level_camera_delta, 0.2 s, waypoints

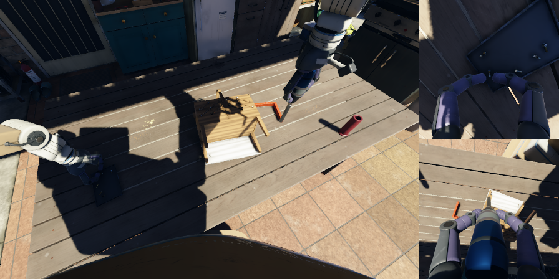R 243 337 386, 0 100 0, -87 0 -50, 22, tips 0 -21 145, 0 18 146. L -447 668 299, 13 99 9, -6 10 -99, 10, tips 0 14 130, 0 -13 131. Base. Head 0 55. Camera 684, 0 82 57, 100 0 0

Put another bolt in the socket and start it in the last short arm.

R500499500500500500485t500522490i500471486 L505507499503499496501t500500500i500500500 B500500500
